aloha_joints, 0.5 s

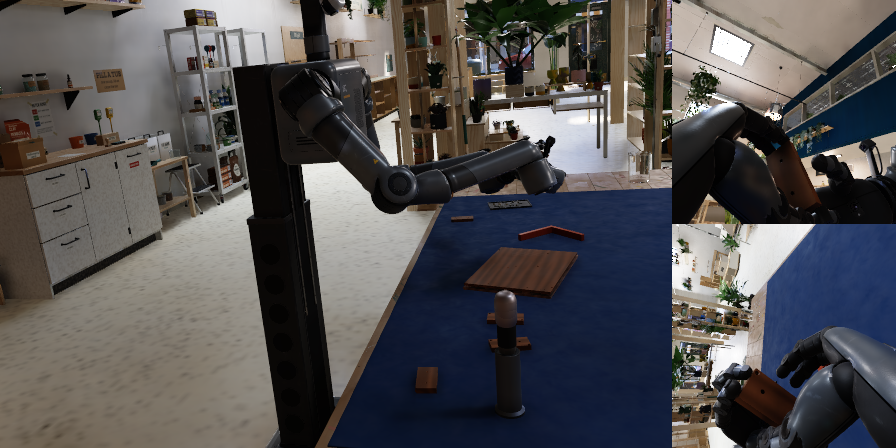R joints 36 11 -30 75 94 -52 53, 582 152 254, -42 90 14, 74 42 -52, 55, tips 16 11 124, 27 82 125, 6 83 125, -13 40 65. L joints 0 11 12 94 127 -55 -64, 572 170 258, 43 -89 -11, -52 -15 -84, 72, tips 17 -5 124, 28 -95 126, 6 -93 125, -14 -43 56. Torso joints 727. Base. Camera 549 -1536 576, -30 92 -25, 95 28 -11
[0.003, 0.200, 0.214, 1.642, 2.211, -0.961, -1.113, 0.75, 0.017, -0.005, 0.124, 0.028, -0.095, 0.126, 0.006, -0.093, 0.125, -0.014, -0.043, 0.056, 0.626, 0.192, -0.516, 1.314, 1.646, -0.909, 0.926, 0.58, 0.016, 0.011, 0.124, 0.027, 0.082, 0.125, 0.006, 0.083, 0.125, -0.013, 0.040, 0.065, 0.727, 0.000, 0.000, 0.000]

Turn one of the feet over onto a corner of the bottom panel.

[-0.007, 0.205, 0.213, 1.655, 2.205, -0.955, -1.109, 0.60, 0.017, -0.014, 0.124, 0.028, -0.095, 0.126, 0.006, -0.084, 0.124, -0.013, -0.042, 0.056, 0.617, 0.220, -0.511, 1.338, 1.637, -0.915, 0.946, 0.53, 0.017, 0.014, 0.124, 0.027, 0.079, 0.125, 0.006, 0.079, 0.125, -0.013, 0.040, 0.066, 0.727, 0.000, 0.000, 0.000]
